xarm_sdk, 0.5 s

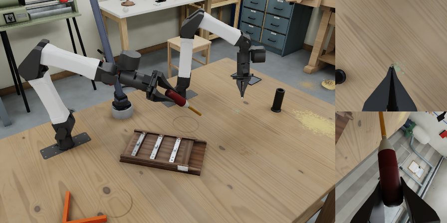R 321 62 233, 72 65 -26, -39 68 61, 35. L 338 443 98, 31 -17 -93, -79 -59 -15, 2. Camera 1027 -464 782, -67 47 -58, 59 81 -2
right.set_servo_cartesian([321.0, 61.7, 233.1, 112.7, 48.2, 149.4])
right.set_gripper_position(394)
left.set_servo_cartesian([337.7, 443.5, 98.5, -170.6, -19.0, -56.1])
left.set_gripper_position(22)

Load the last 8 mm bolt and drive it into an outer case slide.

right.set_servo_cartesian([321.0, 61.7, 233.1, 112.6, 48.2, 149.2])
right.set_gripper_position(339)
left.set_servo_cartesian([360.4, 334.1, 91.8, -167.3, -23.8, -74.1])
left.set_gripper_position(0)
